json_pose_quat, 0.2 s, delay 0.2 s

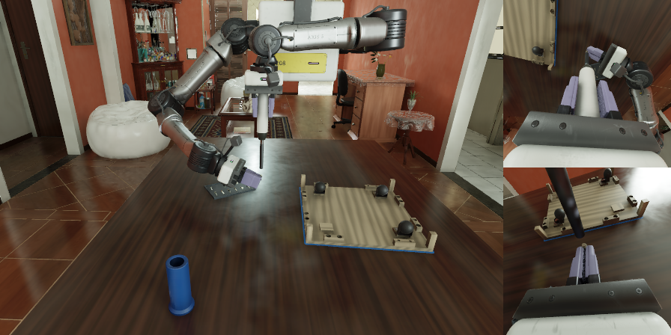R 484 -154 83, 16 92 -35, 99 -17 0, 2. L 489 -139 288, 0 -1 -100, 0 -100 1, 30. Base. Camera 1295 -159 466, -92 -1 -39, -1 100 1
{"right": {"position": [0.484, -0.154, 0.083], "rotation": [0.368, -0.629, -0.530, -0.434], "gripper": 0.002}, "left": {"position": [0.489, -0.139, 0.288], "rotation": [0.003, 1.000, 0.000, -0.001], "gripper": 0.030}, "base": [0.000, 0.000, 0.000]}

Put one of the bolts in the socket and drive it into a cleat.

{"right": {"position": [0.485, -0.154, 0.083], "gripper": 0.000}, "left": {"position": [0.488, -0.139, 0.272], "gripper": 0.001}}
